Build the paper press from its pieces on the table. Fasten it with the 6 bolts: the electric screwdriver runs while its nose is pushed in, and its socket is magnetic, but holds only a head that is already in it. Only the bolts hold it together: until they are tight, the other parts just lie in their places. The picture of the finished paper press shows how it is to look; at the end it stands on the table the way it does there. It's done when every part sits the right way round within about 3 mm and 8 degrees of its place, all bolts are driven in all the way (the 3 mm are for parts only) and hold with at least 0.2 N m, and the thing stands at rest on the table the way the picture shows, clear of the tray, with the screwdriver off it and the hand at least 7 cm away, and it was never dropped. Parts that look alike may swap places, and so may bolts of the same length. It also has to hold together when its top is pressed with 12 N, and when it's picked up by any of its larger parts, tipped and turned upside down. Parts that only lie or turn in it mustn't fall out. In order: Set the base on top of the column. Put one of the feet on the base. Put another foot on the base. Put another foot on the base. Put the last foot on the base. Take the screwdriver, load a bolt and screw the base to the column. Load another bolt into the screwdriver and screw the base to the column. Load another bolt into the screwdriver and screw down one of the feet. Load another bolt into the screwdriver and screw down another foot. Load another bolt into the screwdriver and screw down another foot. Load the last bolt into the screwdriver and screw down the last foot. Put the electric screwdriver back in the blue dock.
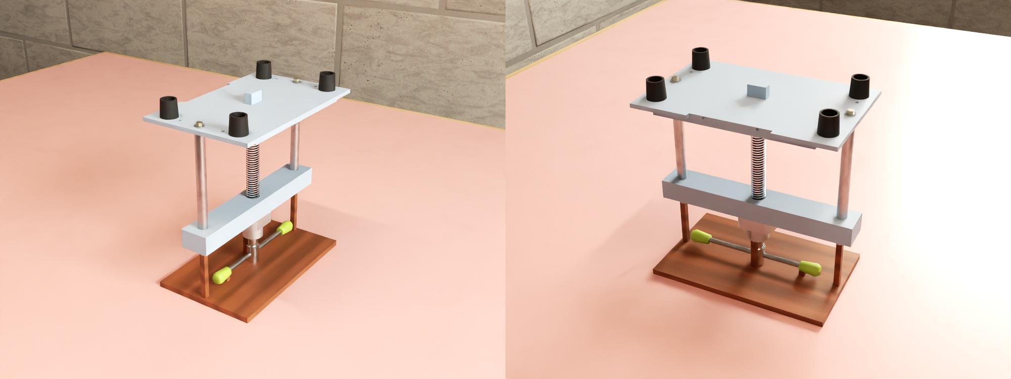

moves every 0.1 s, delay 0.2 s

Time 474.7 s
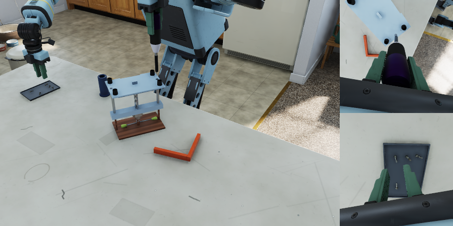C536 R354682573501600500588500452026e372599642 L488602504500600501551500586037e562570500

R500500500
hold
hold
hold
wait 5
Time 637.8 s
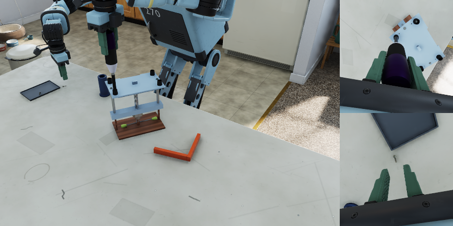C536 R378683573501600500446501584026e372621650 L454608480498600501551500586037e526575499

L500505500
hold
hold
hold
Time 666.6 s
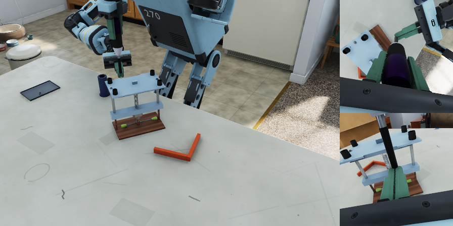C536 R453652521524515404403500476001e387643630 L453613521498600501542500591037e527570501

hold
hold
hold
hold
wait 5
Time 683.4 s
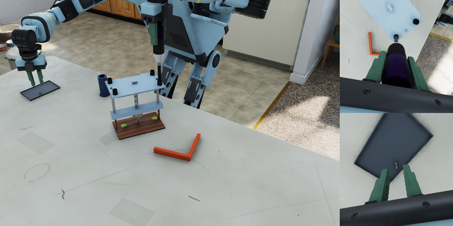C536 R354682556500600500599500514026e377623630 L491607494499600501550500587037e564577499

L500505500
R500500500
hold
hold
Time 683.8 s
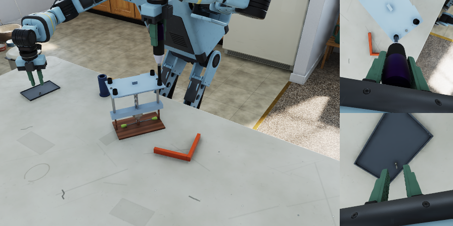C536 R354682556500600500599500514026e377623630 L491608494499600501550500587037e565577499

L499504499
hold
hold
hold
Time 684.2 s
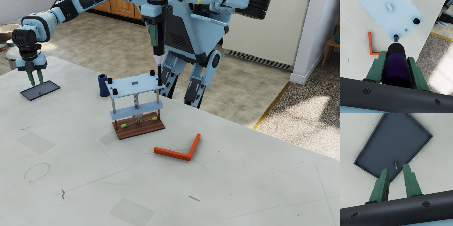C536 R354682556500600500599500514026e377623630 L491608494499600500550500587037e564577499

hold
L500504500
hold
hold
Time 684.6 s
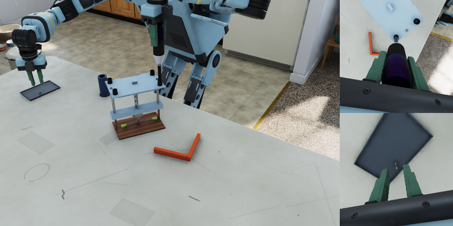C536 R354682556500600500599500514026e377623630 L491608494499600500550500587037e564577499

L499504500
hold
hold
hold
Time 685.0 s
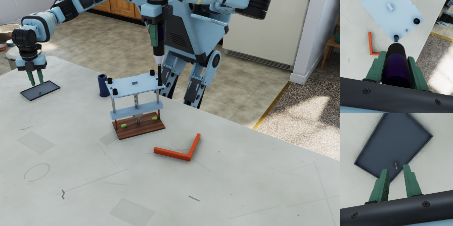C536 R354682556500600500599500514026e377623630 L491608494499600501550500587037e564577499

hold
L500505500
hold
L499504500
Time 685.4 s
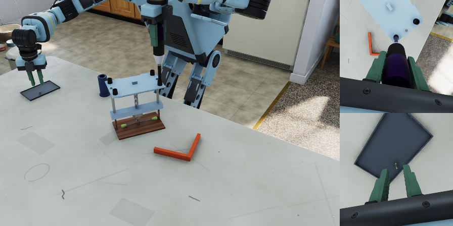C536 R354682556500600500599500514026e377623630 L491608494499600501550500587037e564578499

hold
hold
hold
hold
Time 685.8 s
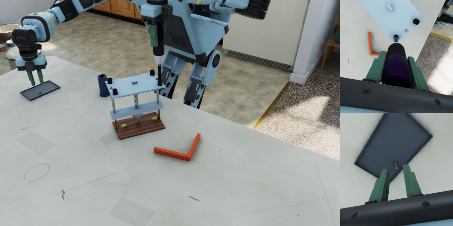C536 R354682556500600500599500514026e377623630 L491608494499600501550500587037e564578499

hold
L500504500
hold
hold
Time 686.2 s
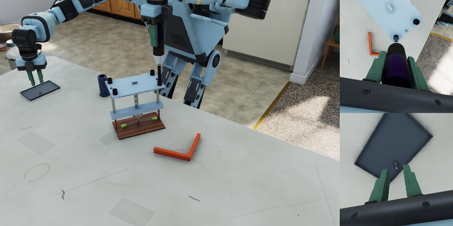C536 R354682557500600500599500514026e377623630 L491608494499600501550500587037e564578499

hold
hold
hold
hold
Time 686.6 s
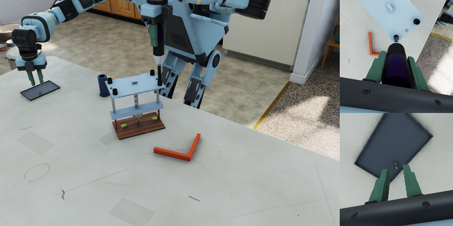C536 R354682556500600500599500514026e377623630 L491608494499600501550500587037e564578499

hold
L500505500
hold
L499504500
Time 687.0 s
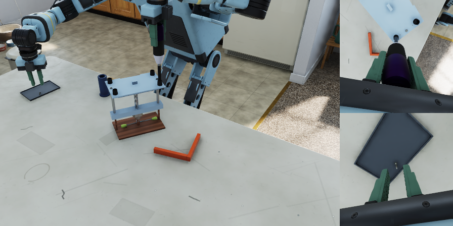C536 R354682556500600500599500514026e377623630 L491608494499600501550500587037e564578499

hold
hold
hold
hold
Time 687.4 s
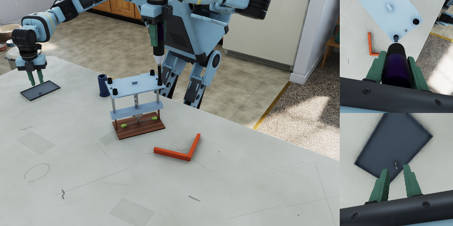C536 R354682556500600500599500514026e377623630 L491608494499600501550500587037e564578499

hold
hold
hold
L500505499
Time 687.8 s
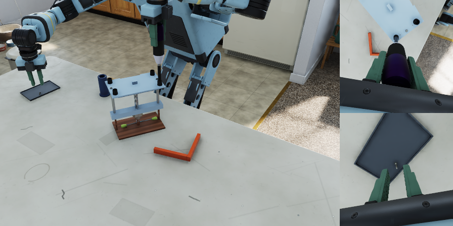C536 R354682556500600500599500514026e377623630 L491608494499600501550500587037e564578499

hold
L499504500
hold
hold
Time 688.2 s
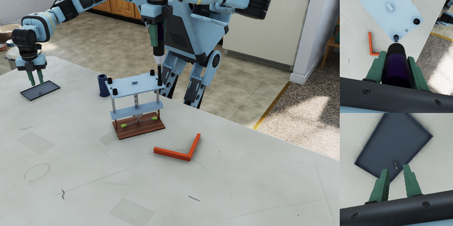C536 R354682557500600500599500514026e377623630 L491608494499600501550500587037e565578499

hold
hold
hold
hold
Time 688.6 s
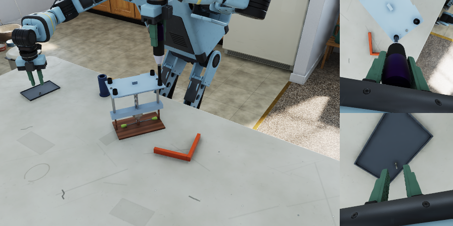C536 R354682556500600500599500514026e377623630 L491608494499600501550500587037e564578499

hold
hold
hold
hold
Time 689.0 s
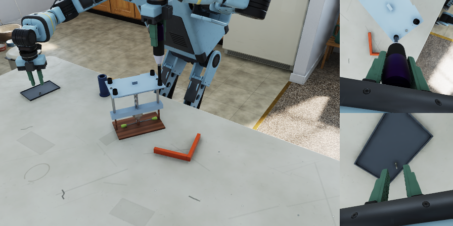C536 R354682556500600500599500514026e377623630 L491608494499600501550500587037e564578499

hold
hold
hold
hold
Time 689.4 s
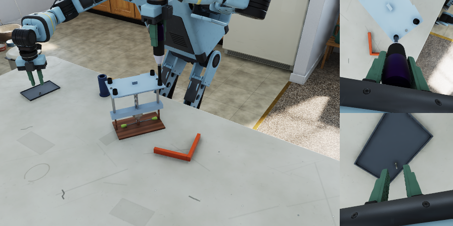C536 R354682556500600500599500514026e377623630 L491608494499600501550500587037e564578499

hold
hold
hold
L499503500
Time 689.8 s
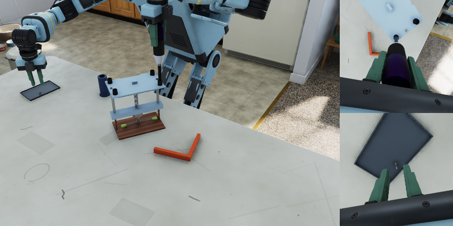C536 R354682556500600500599500514026e377623630 L491608494499600501550500587037e564578499

L500500500
L500497500
L500495500
L500494500
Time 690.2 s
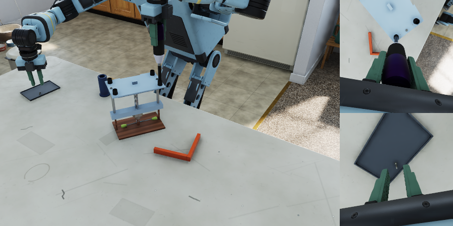C536 R354682556500600500599500514026e377623630 L491607494499600501550500587037e564577499

hold
hold
hold
hold
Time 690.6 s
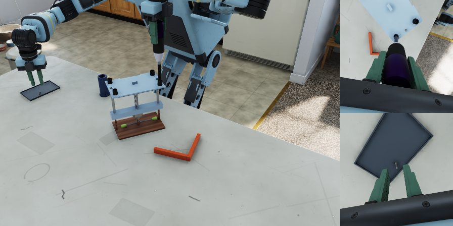C536 R354682556500600500599500514026e377623630 L491606494499600501550500586037e564577499

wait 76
L499499500
L499500500
L499501500
L500502500
L500503500
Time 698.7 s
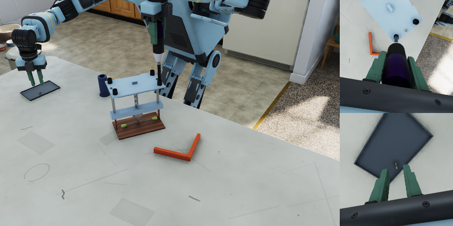C536 R354682556500600500599500514026e377623630 L490606494499600501550500586037e564577499

L500504500
L500505500
L500505500
hold
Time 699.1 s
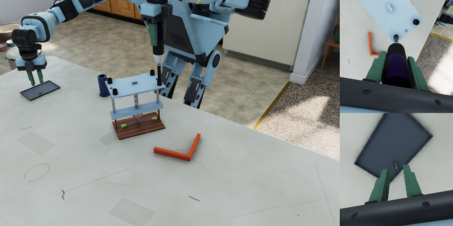C536 R354682556500600500599500514026e377623630 L490608494499600501550500587037e564578499

L500503500
hold
L500504500
hold
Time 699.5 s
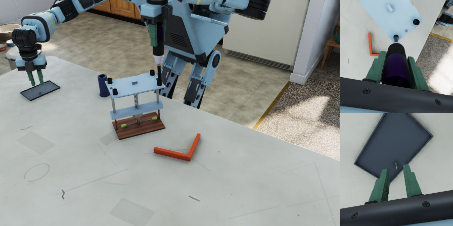C536 R354682556500600500599500514026e377623630 L490608494499600501550500587037e564578499

hold
hold
hold
L500504500
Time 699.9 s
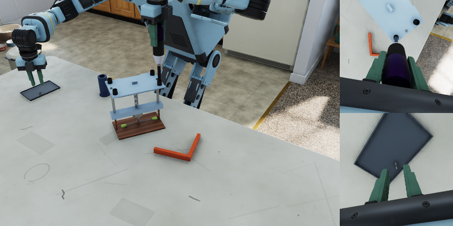C536 R354682556500600500599500514026e377623630 L490608494498600501550500587037e564578499

hold
hold
hold
hold
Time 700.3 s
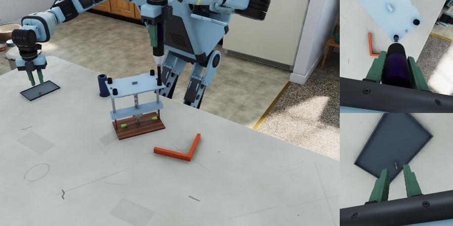C536 R354682556500600500599500514026e377623630 L490608494498600501550500587037e564578499

L500504500
hold
hold
hold
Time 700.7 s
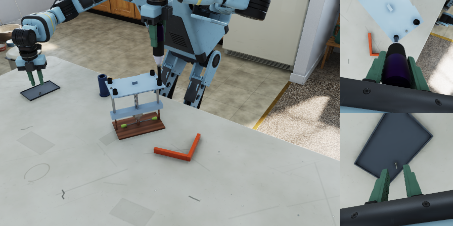C536 R354682556500600500599500514026e377623630 L490609494499600501550500587037e564578499

hold
L500504500
hold
hold
